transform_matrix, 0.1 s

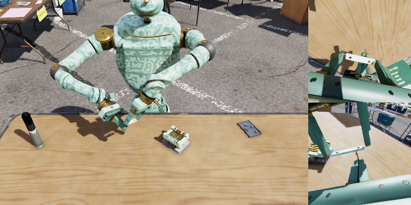R 589 -107 928, 64 66 -39, 77 -52 38, 0. L 574 -66 963, 10 -49 -87, 77 -51 38, 81. Base. Camera 1357 21 1695, -78 1 -63, 1 100 0
right matrix: -0.049 0.768 0.639 0.589 0.545 -0.516 0.661 -0.107 0.837 0.380 -0.393 0.928; gripper: 0.000
left matrix: 0.629 0.771 0.097 0.574 0.704 -0.512 -0.492 -0.066 -0.330 0.378 -0.865 0.963; gripper: 0.081
base: 0.000 0.000 0.000

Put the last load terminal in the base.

left matrix: 0.630 0.770 0.098 0.575 0.703 -0.513 -0.492 -0.067 -0.329 0.379 -0.865 0.961; gripper: 0.091
